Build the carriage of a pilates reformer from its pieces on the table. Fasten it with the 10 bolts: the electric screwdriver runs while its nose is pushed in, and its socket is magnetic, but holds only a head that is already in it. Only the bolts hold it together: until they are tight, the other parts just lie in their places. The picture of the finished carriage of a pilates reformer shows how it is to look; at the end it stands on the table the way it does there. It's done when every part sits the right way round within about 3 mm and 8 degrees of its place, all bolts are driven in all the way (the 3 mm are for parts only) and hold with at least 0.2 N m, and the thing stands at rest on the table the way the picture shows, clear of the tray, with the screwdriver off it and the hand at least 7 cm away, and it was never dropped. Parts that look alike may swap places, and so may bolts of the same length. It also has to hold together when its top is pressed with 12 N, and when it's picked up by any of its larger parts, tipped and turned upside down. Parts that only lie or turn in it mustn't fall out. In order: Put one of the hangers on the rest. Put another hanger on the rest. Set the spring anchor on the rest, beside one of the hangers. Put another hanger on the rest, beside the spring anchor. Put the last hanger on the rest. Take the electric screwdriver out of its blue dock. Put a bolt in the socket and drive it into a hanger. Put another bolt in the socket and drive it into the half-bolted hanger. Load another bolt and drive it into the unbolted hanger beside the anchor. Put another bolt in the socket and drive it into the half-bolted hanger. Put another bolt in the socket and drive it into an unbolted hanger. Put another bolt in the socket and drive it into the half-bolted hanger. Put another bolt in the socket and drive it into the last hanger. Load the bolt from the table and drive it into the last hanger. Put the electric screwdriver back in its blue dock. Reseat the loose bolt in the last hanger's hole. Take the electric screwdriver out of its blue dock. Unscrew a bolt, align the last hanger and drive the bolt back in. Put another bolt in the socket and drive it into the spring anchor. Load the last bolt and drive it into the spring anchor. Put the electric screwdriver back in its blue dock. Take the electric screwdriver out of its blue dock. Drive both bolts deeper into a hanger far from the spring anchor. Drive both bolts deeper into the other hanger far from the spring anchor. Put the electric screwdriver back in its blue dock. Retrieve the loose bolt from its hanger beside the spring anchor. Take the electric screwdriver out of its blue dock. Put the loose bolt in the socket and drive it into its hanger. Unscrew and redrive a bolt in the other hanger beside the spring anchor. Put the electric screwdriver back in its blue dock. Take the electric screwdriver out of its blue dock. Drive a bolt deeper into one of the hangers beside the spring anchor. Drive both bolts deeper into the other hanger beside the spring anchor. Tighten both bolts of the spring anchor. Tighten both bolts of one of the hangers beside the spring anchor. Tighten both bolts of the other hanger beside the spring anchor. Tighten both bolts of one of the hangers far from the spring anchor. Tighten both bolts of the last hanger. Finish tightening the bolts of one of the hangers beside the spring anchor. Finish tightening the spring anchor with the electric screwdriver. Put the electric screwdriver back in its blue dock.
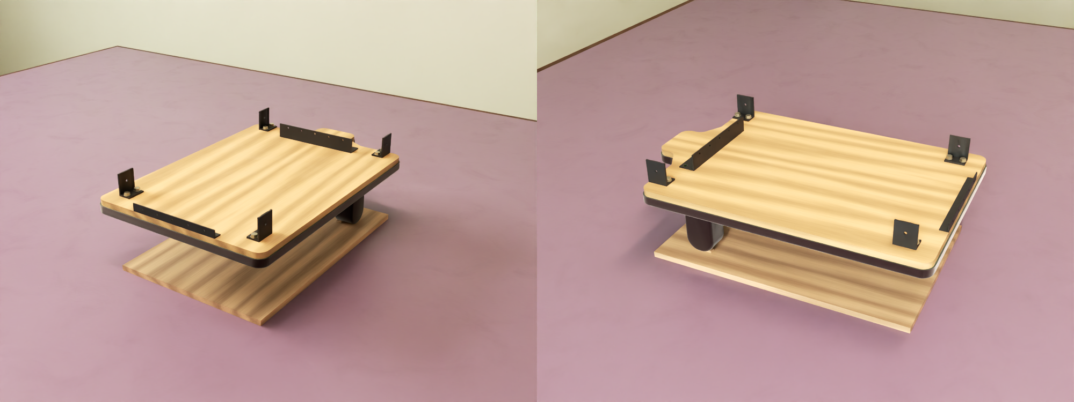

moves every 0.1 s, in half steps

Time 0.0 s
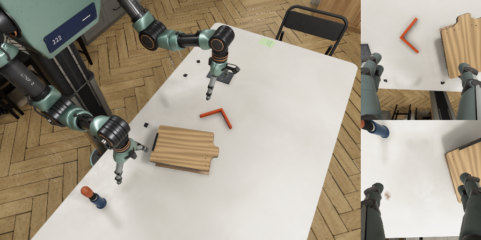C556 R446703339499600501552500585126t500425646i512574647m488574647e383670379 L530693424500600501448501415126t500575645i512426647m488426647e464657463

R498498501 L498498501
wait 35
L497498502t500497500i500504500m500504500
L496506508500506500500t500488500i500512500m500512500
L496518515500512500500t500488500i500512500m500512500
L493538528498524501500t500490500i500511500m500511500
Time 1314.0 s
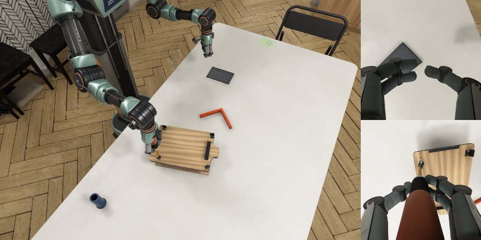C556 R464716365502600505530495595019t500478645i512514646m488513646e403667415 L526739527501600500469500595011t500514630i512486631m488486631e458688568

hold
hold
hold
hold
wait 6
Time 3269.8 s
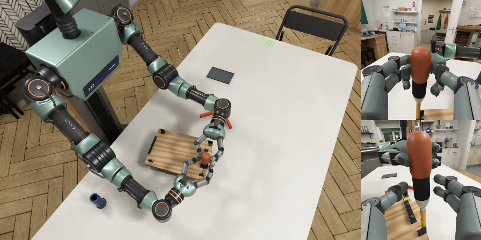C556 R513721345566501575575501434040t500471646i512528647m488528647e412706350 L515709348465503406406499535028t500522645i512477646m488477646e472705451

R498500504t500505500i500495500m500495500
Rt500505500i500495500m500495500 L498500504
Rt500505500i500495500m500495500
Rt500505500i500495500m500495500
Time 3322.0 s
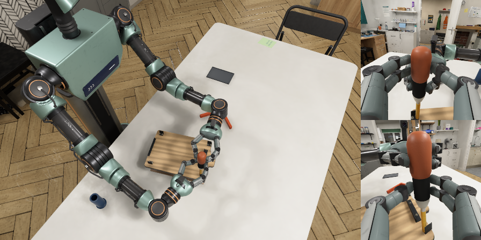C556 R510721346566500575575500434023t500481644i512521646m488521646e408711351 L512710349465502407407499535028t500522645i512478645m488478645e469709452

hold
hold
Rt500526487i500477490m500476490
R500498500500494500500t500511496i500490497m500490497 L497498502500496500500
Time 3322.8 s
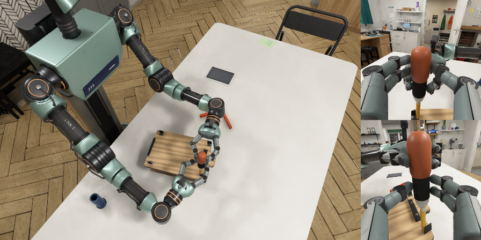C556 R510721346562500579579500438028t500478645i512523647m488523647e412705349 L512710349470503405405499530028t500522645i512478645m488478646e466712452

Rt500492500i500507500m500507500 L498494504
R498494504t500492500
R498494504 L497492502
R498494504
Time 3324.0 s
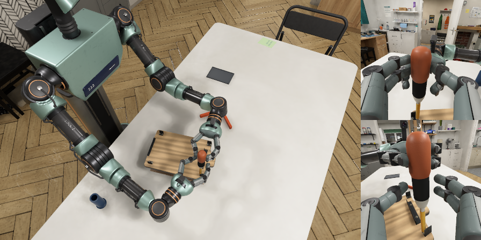C556 R510719346565500576576501435044t500469645i512530647m488530647e409710350 L512707349465503406406499535028t500522645i512478645m488477646e469710452

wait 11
R498498504
hold
hold
hold
hold
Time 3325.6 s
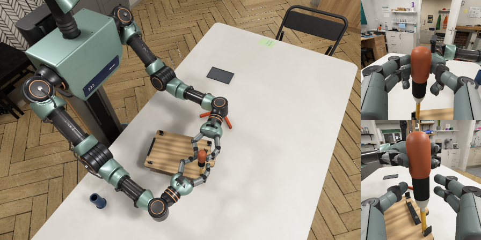C556 R510719346566500575575501434044t500469645i512530647m488530647e408711351 L512707349464503407407500536028t500522645i512478645m488477646e469709452

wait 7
Li500524491
hold
hold
hold
hold
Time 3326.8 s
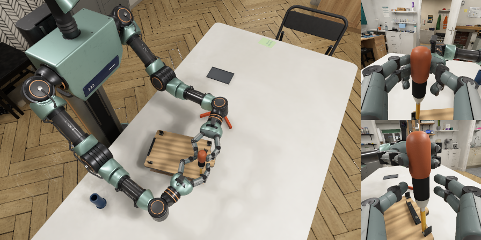C556 R510719346566500575575501434044t500469645i512530647m488530647e408711351 L512707349464503407407500536028t500522645i512477646m488477646e469709452

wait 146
R497498502499500498500 L497498502
R494500502497500500500 L494500502
R494500502497500500500 L494500502
R494500502496500498500 L497500502
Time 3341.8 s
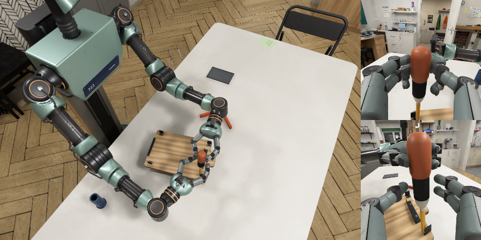C556 R509719346566500575575499434044t500469645i512530647m488530647e408711351 L511708349464503407407500536028t500522645i512477646m488477646e469709452

R497500502 L497500502
R497502502 L497500502
R498504504 L497500502
R497504502t500501501i500498500m500498500 L497502502
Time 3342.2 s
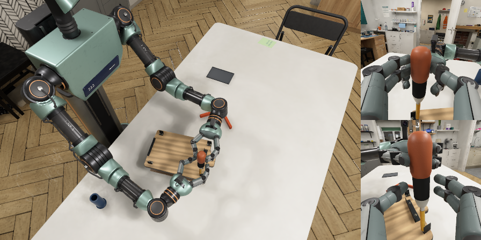C556 R509720346566501575575498434044t500469645i512530647m488530647e407711351 L511709349464503407407500536028t500522645i512477646m488477646e469709452

R497504502t500504501i500495500m500495500 L498502504
Ri500495500 L498502504
R498498504t500505500i500495500m500495500
Rt500506500i500495500m500495500
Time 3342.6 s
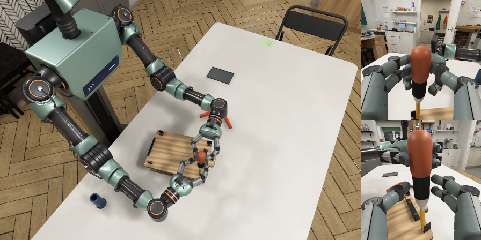C556 R509721346566501575575498434034t500474646i512525647m488525647e408711351 L511709349464502407407500536028t500522645i512477646m488477646e469709452

Rt500506500i500495500m500495500
Rt500506500i500495500m500495500
Rt500506500i500499500m500499500
Rt500503499i500497499m500498499
Rt500516493i500487495m500487495
Rt500527486i500476491m500477491
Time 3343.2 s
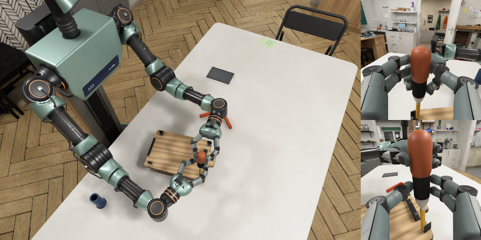C556 R509721346566501575575498434025t500480646i512522647m488522646e408711351 L511709349464502407407500536028t500522645i512477646m488477646e469709452

Rt500533481i500472488m500473488
Rt500532482m500473489
hold
hold
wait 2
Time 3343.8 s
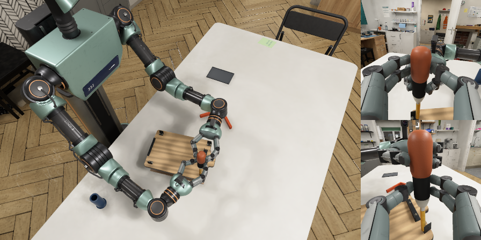C556 R509721346566501575575498434023t500481645i512521646m488521646e408711351 L511709349464502407407500536028t500522645i512477646m488477646e469709452

hold
hold
Ri500472488
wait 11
Rt500531483
hold
hold
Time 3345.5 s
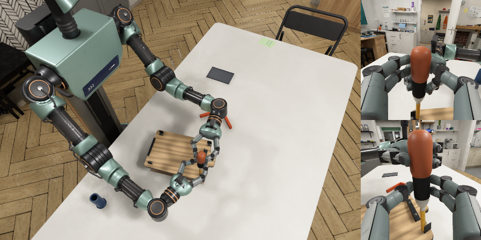C556 R509721346566501575575498434023t500481645i512521646m488521646e408711351 L511709349464502407407500536028t500522645i512477646m488477646e469709452

hold
hold
hold
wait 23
R498502501 L500504503
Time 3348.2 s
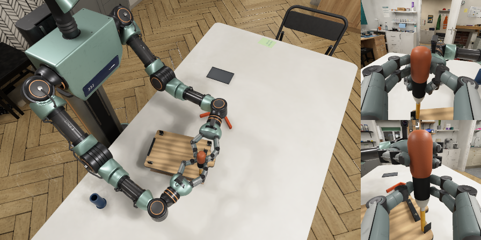C556 R509721346566501575575498434023t500481645i512521646m488521646e408711351 L511709349464502407407500536028t500522645i512477646m488477646e469709452

R498506501 L500508503
R497510502 L500512503
R497510502 L498512504
R498508501 L500510503
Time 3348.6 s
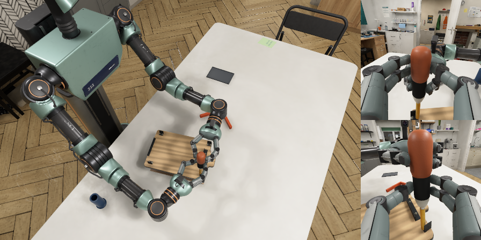C556 R509722346567500575575498433023t500481645i512521646m488521646e408711351 L511710349464502407407500536028t500522645i512477646m488477646e469709452

hold
hold
hold
hold
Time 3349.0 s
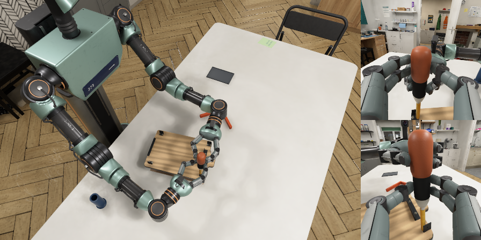C556 R509723346566501575575498434022t500482644i512521647m488521646e408711351 L511711348465502406406500535028t500522645i512478645m488478645e469709452

Rt500530484i500471487m500472488 L498502504t500468484
R498496501 L498498504
R498490501 L498494504
R498488501 L498492504
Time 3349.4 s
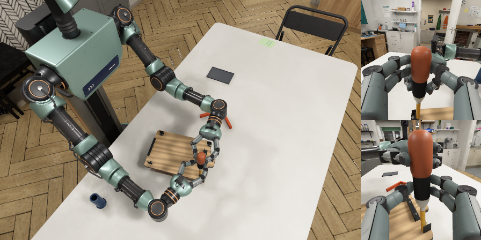C556 R509723346566501575575499434022t500482645i512521646m488521646e408711351 L511711349465502406406500535028t500522645i512478645m488478645e469709452

R496486501 L498490504
hold
R497490502
hold
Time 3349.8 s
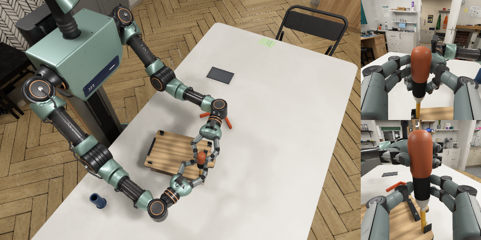C556 R509722346567501575575498433022t500482645i512521646m488521646e407712351 L511710349464502407407500536028t500522645i512478645m488478646e469709452

hold
R497494502
hold
hold
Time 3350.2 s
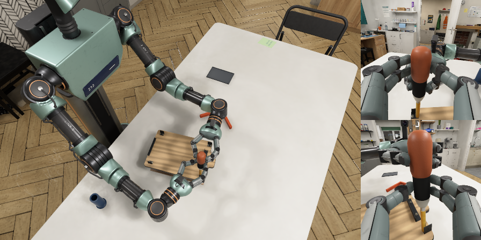C556 R509722346567501575575498433022t500482645i512521646m488521646e407711351 L511710349464502407407500536028t500522645i512478645m488478646e469709452

hold
R497494502500498500500t500525488i500477491m500477491
R498494501500492500500t500510496i500491497m500491497 L497498502500494500500
R498494501500488500500t500499500i500501500m500501500 L495496504500488500500
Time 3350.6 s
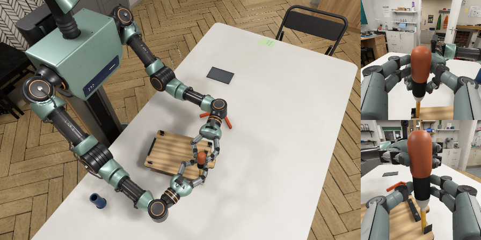C556 R509722346565501576576498435023t500481645i512521647m488521646e409710350 L511710349466502406406500534028t500522645i512478645m488478646e468710452

R498492504500490500500t500498500i500502500m500502500 L495494504500490500500
Rt500498500i500503500m500503500
R496494505t500497500i500504500m500504500
R496496505t500491500i500508500m500508500 L497494502
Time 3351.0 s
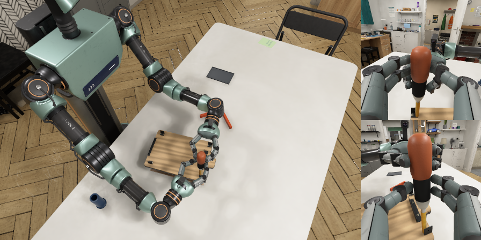C556 R509721346562501579579498439030t500478645i512525647m488525647e412706349 L511710349470503405405500530028t500522645i512477646m488477646e465713453

R498496504i500506500m500506500 L498492504
R497494502i500503500m500503500
R497494502t500497500 L500490503
R497494502 L497488502
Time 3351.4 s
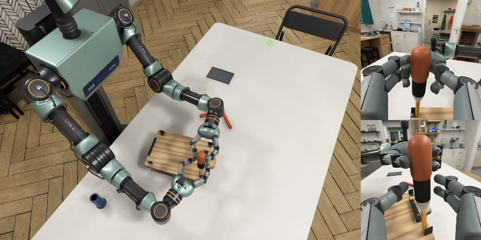C556 R509720346562501579579498438043t500470645i512530647m488530647e411706349 L511710349470503405405500530028t500522645i512477646m488477646e465713453

L497486502
R496492505
R496492505500502500500 L498492504501502502500
R495492504500506500500 L500490503501506502500
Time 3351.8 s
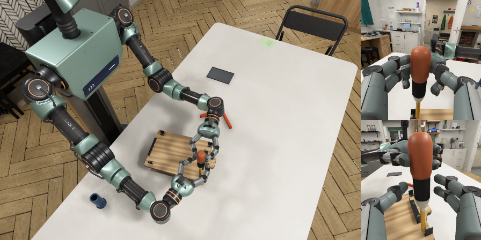C556 R509719346562501579579498438044t500469645i512530647m488530647e411707349 L511708349469503405405499530028t500522645i512477646m488477646e465713453

R497492502500508500500 L500490503500508500500
R497492502500508500500 L500490503499508498500
hold
L500494503500502500500
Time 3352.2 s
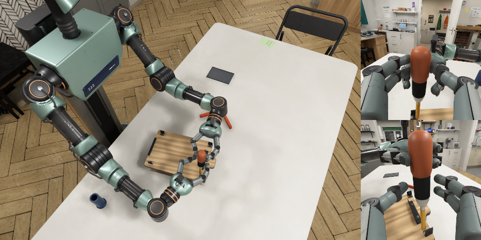C556 R509719346566501575575499434044t500469645i512530647m488530647e408711350 L511707349465503406406500535028t500522645i512477646m488477646e468710452

R498496504500502497500
hold
R498498504500500500500
hold
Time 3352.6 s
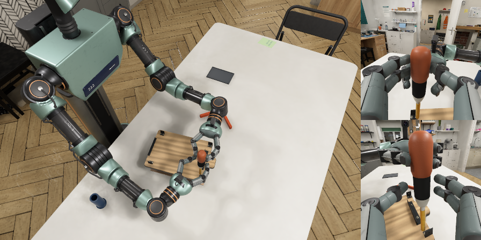C556 R509719346566501575575498434044t500469645i512530647m488530647e407711351 L511707349465503406406499535028t500522645i512477646m488477646e469709452

hold
hold
R497496502
hold
hold
hold
hold
hold
hold
hold
hold
hold
hold
hold
hold
hold
hold
Lm500526490
hold
hold
hold
hold
hold
hold
hold
hold
hold
hold
hold
hold
hold
hold
Lt500470485
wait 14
Li500525490
hold
hold
hold
Lm500526489
hold
R504498499 L503498500
R510498497 L508498497
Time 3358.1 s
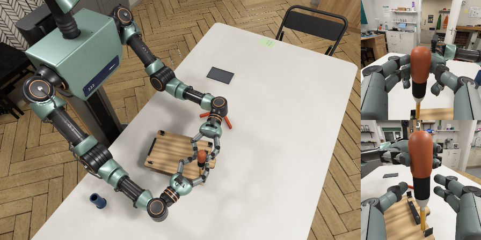C556 R509719346566501575575498434044t500469645i512530647m488530647e408711350 L512707349465503406406499535028t500522644i512477646m488477646e469709452

R517498493501500502500 L514500492
R516502491 L514502492
R510500493 L508502494
R502500499
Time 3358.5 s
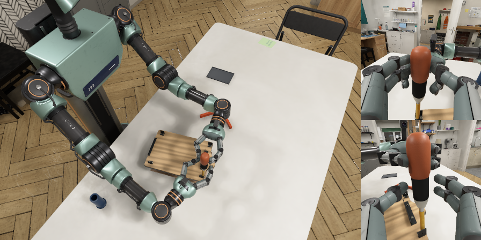C556 R513719344566501575575500434044t500469645i512530647m488530647e412705348 L515708347465503407407499535028t500522644i512477646m488477646e472705450

R497498502 L497498502
R495500504 L495500504
R496502505 L497502502
R498504504t500504500i500495500m500496500 L500502503
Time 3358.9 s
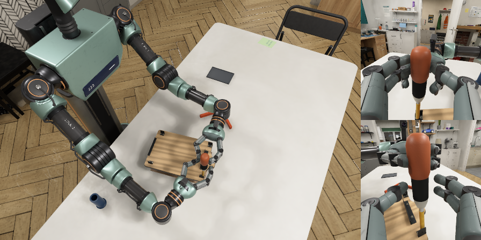C556 R513720343566501575575499434044t500469645i512530647m488530647e413705348 L514709346465503406406499535028t500522644i512477646m488477646e472705450

R498504504m500495500 L500502503
Rt500504500i500495500m500495500
Rt500504500i500495500m500495500
Rt500504500i500495500m500495500
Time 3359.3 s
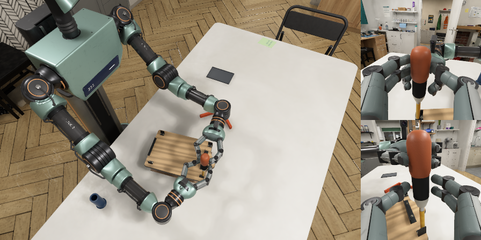C556 R513721344566501575575499434034t500474645i512524647m488525647e413704348 L514709346465503406406499535028t500522644i512477646m488477646e472704450

Rt500504501i500495500m500495500
Rt500504501i500495500m500495500
Rt500504500i500499500m500495500
Rt500506498i500495498m500495498
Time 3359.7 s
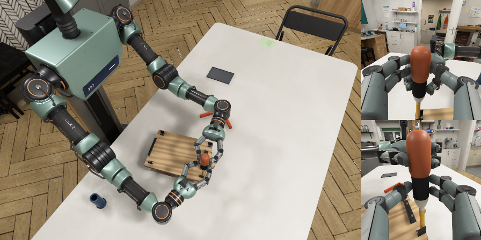C556 R513721344566501575575499434025t500478646i512521647m488520647e413704348 L515709346465503406406499535028t500522645i512477646m488477646e472704450

Rt500519492i500485494m500486494 L497502502
Rt500530485i500475490m500477490
R497498502t500533482i500473488m500474488
Rm500474489 L500502503
hold
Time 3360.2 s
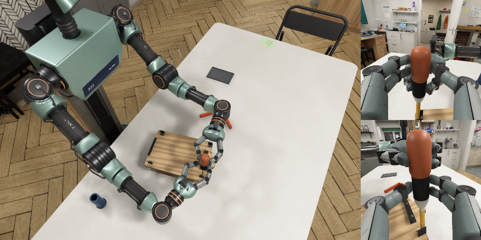C556 R513721344566501575575499434023t500480645i512520646m488519646e413704348 L514709346465502406406499535028t500522645i512477646m488477646e472704450

hold
Ri500473488
hold
hold
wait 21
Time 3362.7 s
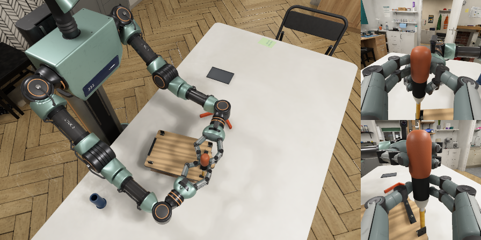C556 R513721344566501575575499434023t500480645i512520646m488519646e413704348 L515709346465502406406499535028t500522645i512477646m488477646e472704450

hold
hold
Rm500473488
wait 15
Lt500471486i500524491m500524490
L498502504t500485495i500512497m500512497
Lt500501500i500500501m500500501
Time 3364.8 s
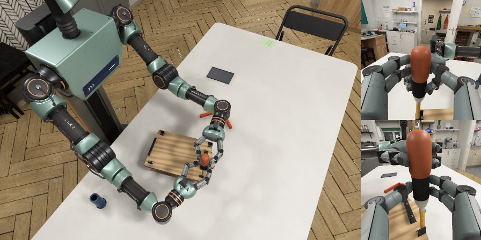C556 R513721344566501575575499434023t500480645i512520646m488519646e413704348 L515709346465502406406499535029t500522645i512477646m488477646e472704450

Lt500502500i500498500m500499500
Lt500502500i500497500m500497500
Rt500531484 Lt500502499i500496499m500496499
Lt500506500i500494500m500494500
